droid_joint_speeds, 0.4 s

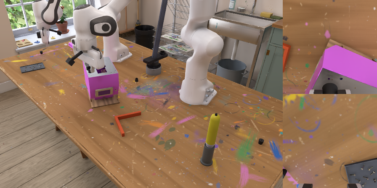R joints -23 5 -16 149 4 27 -14, 400 -640 125, 0 1 -100, 48 88 1, 42. L joints 20 6 13 129 -2 45 35, 503 66 222, 0 0 -100, 0 -100 0, 17. Camera 1031 974 735, -58 -61 -54, -73 69 0

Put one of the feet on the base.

[-0.32, 0.56, 0.02, -0.54, 0.32, 0.00, -0.53, 0.48, 0.00, 0.00, 0.00, 0.00, 0.00, 0.00, 0.00, 1.00]
